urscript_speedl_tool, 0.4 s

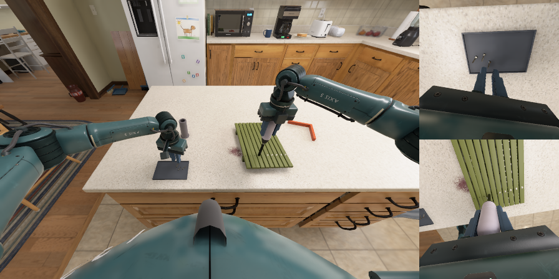R 229 364 406, 0 100 1, 100 0 3, 33. L -149 504 380, 0 100 0, -97 0 26, 14. Base. Head 0 45. Camera 546, 0 71 71, 100 0 0

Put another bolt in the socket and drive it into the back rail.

speedl(in_tool([0.000, 0.000, 0.000, 0.00, 0.00, 0.00]), a=5) # right
rq_move(254) # right
speedl(in_tool([0.000, 0.000, 0.000, 0.00, 0.00, 0.00]), a=5) # left
rq_move(223) # left
set_base([0.000, 0.000, 0.000])
set_head([0.00, 0.00])
